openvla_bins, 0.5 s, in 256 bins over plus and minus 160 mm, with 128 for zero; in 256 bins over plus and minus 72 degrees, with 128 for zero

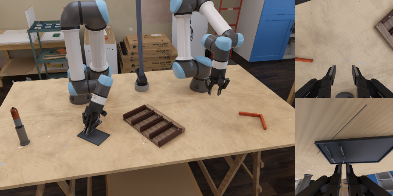R -315 165 1265, -35 94 1, 81 31 -49, 10. L 370 -37 1319, -1 85 53, -100 -4 4, 40. Camera 1615, 1 -85 -53

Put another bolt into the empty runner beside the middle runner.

128 135 133 128 128 128 0 128 128 128 128 128 128 120
